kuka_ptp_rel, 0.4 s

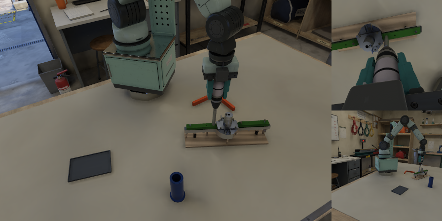R joints -54 33 7 109 -6 39 47, 230 368 217, 0 0 -100, 32 -95 0, 37. Camera 799 422 670, -68 -28 -68, -32 94 -7

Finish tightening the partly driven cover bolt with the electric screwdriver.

PTP_REL {A1 0.38, A2 -1.29, A3 0.21, A4 -0.27, A5 0.25, A6 1.55, A7 -0.40}
GRIP(26.6)
